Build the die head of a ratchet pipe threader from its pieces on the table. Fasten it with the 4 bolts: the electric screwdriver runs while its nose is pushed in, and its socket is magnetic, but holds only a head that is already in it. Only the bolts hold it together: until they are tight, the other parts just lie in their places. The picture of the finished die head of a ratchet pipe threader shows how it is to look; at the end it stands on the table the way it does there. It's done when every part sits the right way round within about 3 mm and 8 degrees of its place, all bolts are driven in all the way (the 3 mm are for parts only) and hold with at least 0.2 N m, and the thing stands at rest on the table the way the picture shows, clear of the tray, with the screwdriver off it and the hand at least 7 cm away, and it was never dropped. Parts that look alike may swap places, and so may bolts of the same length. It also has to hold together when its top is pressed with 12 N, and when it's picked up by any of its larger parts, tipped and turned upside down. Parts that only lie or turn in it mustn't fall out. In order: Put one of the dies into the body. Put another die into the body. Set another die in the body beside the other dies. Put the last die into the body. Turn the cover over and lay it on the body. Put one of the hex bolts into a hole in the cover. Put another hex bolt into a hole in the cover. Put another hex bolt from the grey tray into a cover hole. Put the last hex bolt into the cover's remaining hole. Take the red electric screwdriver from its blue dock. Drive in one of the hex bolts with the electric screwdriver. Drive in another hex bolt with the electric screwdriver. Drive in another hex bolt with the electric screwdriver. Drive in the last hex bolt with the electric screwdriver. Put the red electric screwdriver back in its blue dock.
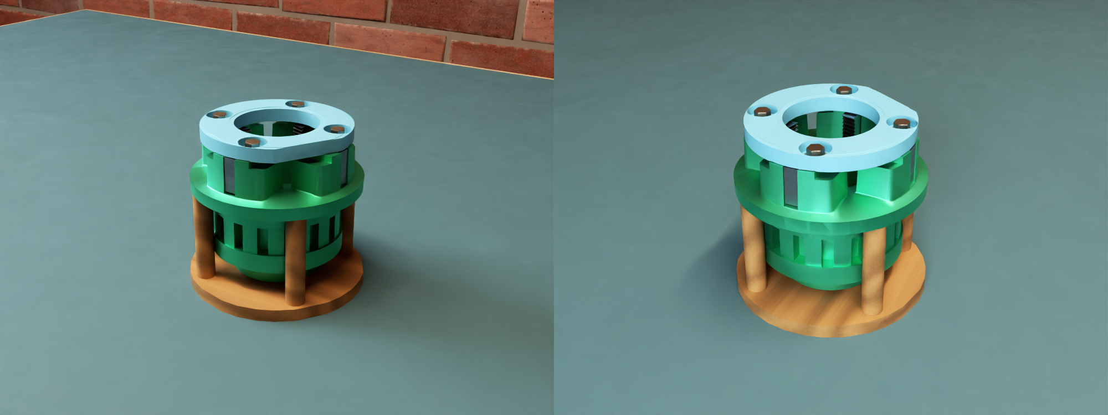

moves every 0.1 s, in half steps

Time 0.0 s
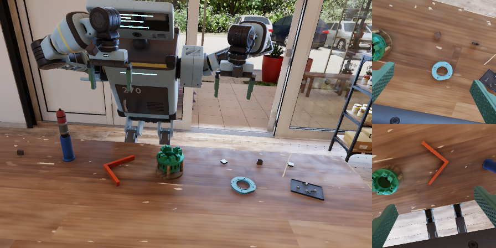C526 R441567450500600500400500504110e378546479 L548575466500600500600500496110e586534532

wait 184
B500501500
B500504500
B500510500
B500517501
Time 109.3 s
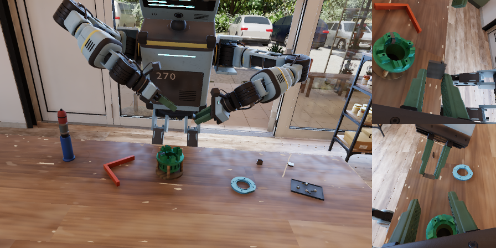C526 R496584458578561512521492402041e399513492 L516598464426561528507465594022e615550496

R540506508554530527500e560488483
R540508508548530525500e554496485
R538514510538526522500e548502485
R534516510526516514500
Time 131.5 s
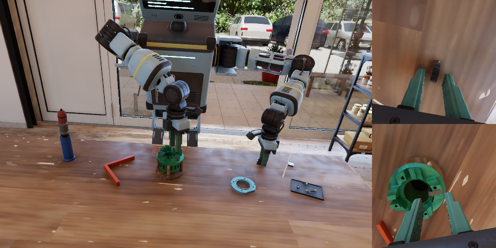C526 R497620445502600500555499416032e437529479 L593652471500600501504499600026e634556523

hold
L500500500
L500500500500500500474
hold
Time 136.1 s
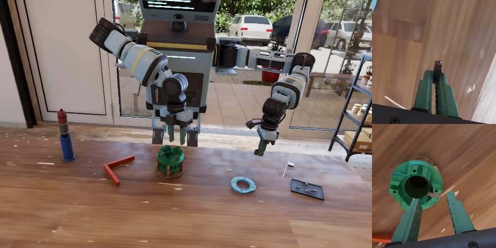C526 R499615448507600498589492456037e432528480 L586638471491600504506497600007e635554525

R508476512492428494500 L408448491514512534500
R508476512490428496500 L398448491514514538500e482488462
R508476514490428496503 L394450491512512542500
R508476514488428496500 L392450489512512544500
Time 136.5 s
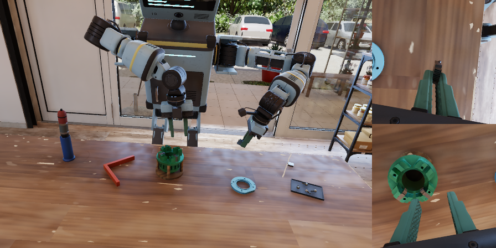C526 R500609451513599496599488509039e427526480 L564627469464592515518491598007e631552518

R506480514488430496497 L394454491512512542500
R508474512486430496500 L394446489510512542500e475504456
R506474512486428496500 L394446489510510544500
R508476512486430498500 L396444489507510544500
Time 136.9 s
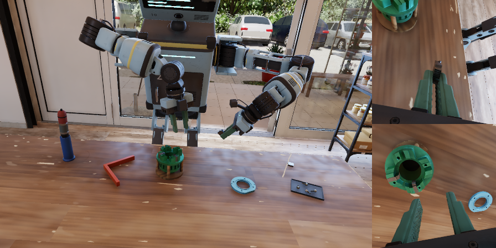C526 R502604454518598494580489559036e422527480 L541616466439575525529492595007e626553508

R510474512484430498500e486494504 L398444489508510544500
R510476514482430498500 L400446487508508544500e466520458
R508474514482430498505 L404448489506506542500
R508474512480430500500 L414450491504506536500
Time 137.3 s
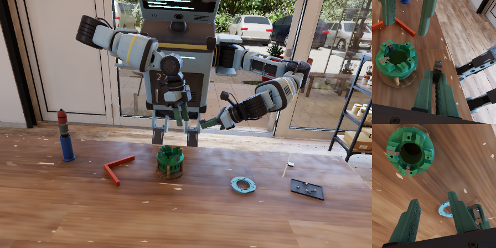C526 R504599457523597492540498592041e419526481 L520604464421552533537498593007e619558499

R506478514480432500500 L436466493504504528500
R508476512480432500500 L462478496502502518500e484528488
R508476512478432500500 L484490500
R508476514476430500500 L496498500500500502500
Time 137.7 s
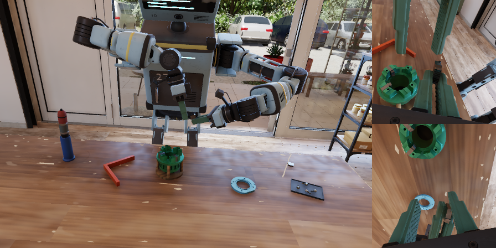C526 R505594459529595489490515598041e416527481 L513600463417543534538501592007e615563496

R506474514476432502500e488494504 L500498500
R508476514476432502500 Le500504502
R508474512474432502500e490494504
R506480514474432504500 L500508502502500500500
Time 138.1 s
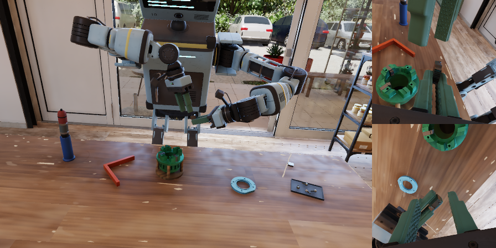C526 R507588462534593487444531577041e413526482 L513600463416543535539501592007e614563496

R510472512472436502504
R510488512474440502500
R512490508476448502500
R512504504484464502497
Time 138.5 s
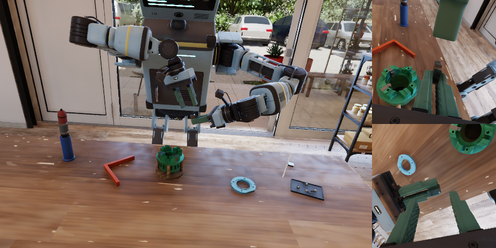C526 R509585465538591484418541540045e411526482 L513600463416543535538501592007e614563496

R512514500490480502500
R508514498496492502500
R504508500
R500502500500500500500
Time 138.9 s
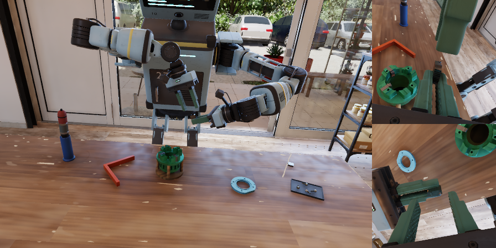C526 R510588465538591484416542534042e413528481 L513600463416543535538501592007e614563496

hold
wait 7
R502502500
R502504500
R504510498
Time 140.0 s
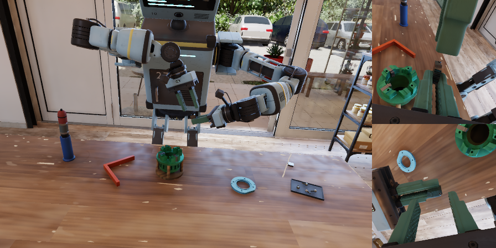C526 R510588464538591484416542534042e413528481 L513600463416543535538501592007e614563496

R506516496
R508522494500502502500
R510526494
R510524496
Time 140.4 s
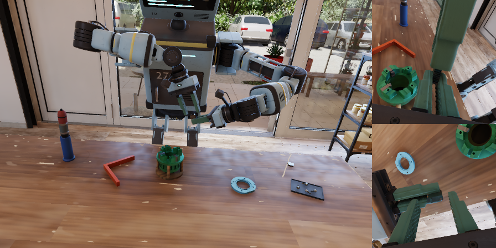C526 R512592463538591484416541535042e416530480 L513600463416543535538501592007e614563496

R508520496
R506512496
hold
R500502500
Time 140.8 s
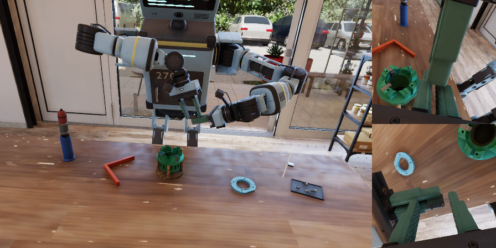C526 R513595463538591484416541535042e417532480 L513600463416543535538501592007e614563496

R500502502500500500460
R500502502500500500460
R500500500500500500461
hold
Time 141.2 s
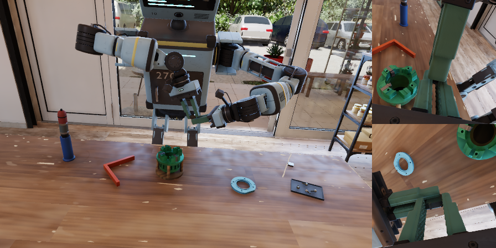C526 R513595463537591484416541535024e417532480 L513600463416543535538501592007e614563496

hold
L500500500
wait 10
L500500500500500500515
L500500500500500500514
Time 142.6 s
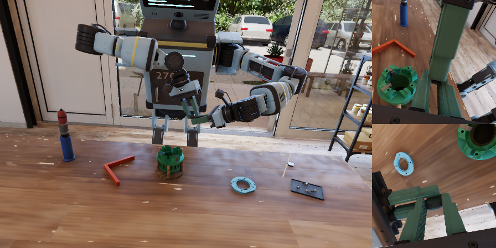C526 R513595463538591484416541535023e417532480 L513600463416543535538500592018e614563496

hold
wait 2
R500498502 L502498500
R498496502 L506496498
R490494502502504502500 L520492494
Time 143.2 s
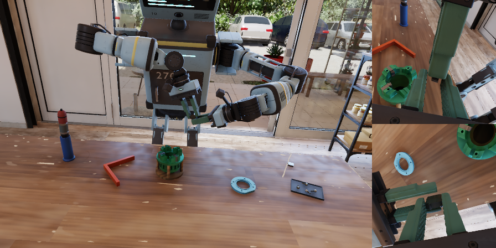C526 R513595463537591484416541535023e417532480 L514599463416543535539500592021e615563496

R480494502504508506500 L534486488498500500504
R462512500508520516500 L554488489496500494500
R444540495512536528500 L574498491496500488500
R430564491512548538500e528490498 L590516499492500480500
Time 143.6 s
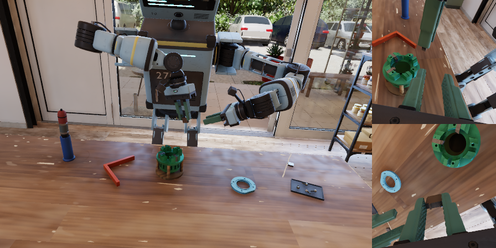C526 R503600462520597484420525554023e417530480 L527598461419549533538501592025e619560501

R426576489510552542500 L600532505490500474500
R430578491508550540500 L604538509488502472500
R436580493506546536500 L606544513488502470504
R454564493502532526500 L606540513486500468500
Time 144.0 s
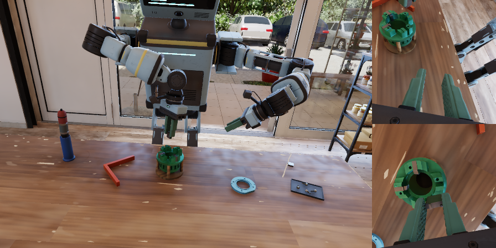C526 R489617461487598489440501580023e425532479 L550607463432567528539501592029e627556510

R474552498500518516500e524516494 L610540513486500468507
R488532500498508508500 L610538513488500468500e527486546
R496518500 L612540513488502468500
L608534509486502468500
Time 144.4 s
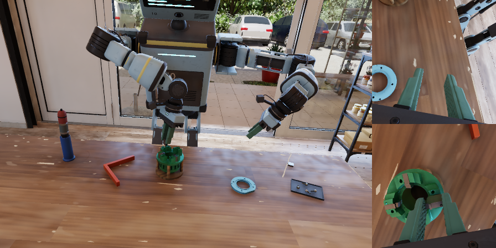C526 R487622460481598488445499583023e429535478 L570614465447582522539501592032e633554521

L610542511488500468504
R502500500 L612538511486500468500
L612538511486500468503
L612538511486502468500
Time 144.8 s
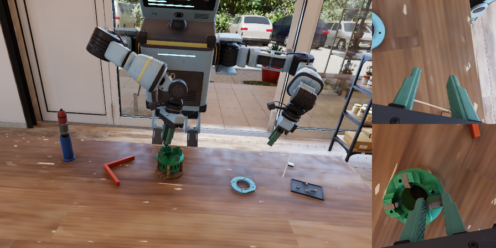C526 R487623460482598489445499583023e429535478 L597623468471595512539500592039e637554532

L612538509488502468500
L610538509488500468500
L608540509486500470503
L592544509488500474500
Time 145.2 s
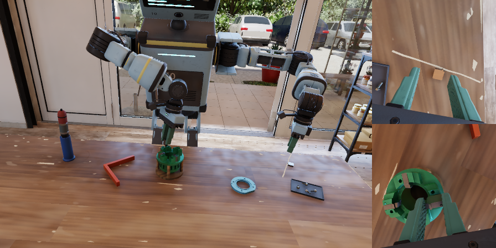C526 R487623460482598489445499583023e429535478 L621632470492600503540500592042e639554540

L568550507492500480500
L540552502496500488500
L518550502498500494500
L504536500
